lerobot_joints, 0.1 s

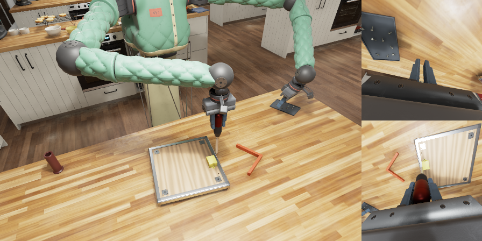R joints 83 27 -93 91 -97 83 -109, 821 -20 259, 0 1 -100, -11 -99 -1, 32. L joints 74 67 -103 97 100 -68 44, 650 465 87, -25 -25 -94, 36 -92 15, 10. Torso joints 808. Base. Camera 1390 -357 821, -74 24 -63, 36 93 -7
{"right_j1.pos": 82.9, "right_j2.pos": 27.2, "right_j3.pos": -93.3, "right_j4.pos": 91.4, "right_j5.pos": -96.8, "right_j6.pos": 82.9, "right_j7.pos": -109.1, "right_grip.pos": 29, "left_j1.pos": 73.8, "left_j2.pos": 67.2, "left_j3.pos": -103.0, "left_j4.pos": 97.2, "left_j5.pos": 100.5, "left_j6.pos": -68.4, "left_j7.pos": 44.5, "left_grip.pos": 9, "t1.pos": 808.4, "forward.pos": 0.0, "left.pos": 0.0, "turn_left.pos": 0.0}

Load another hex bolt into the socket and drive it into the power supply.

{"right_j1.pos": 82.0, "right_j2.pos": 27.5, "right_j3.pos": -93.5, "right_j4.pos": 88.1, "right_j5.pos": -97.2, "right_j6.pos": 82.0, "right_j7.pos": -109.2, "right_grip.pos": 0, "left_j1.pos": 73.7, "left_j2.pos": 71.1, "left_j3.pos": -104.1, "left_j4.pos": 99.7, "left_j5.pos": 88.2, "left_j6.pos": -64.0, "left_j7.pos": 41.4, "left_grip.pos": 9, "t1.pos": 812.1, "forward.pos": 0.0, "left.pos": 0.0, "turn_left.pos": 0.0}
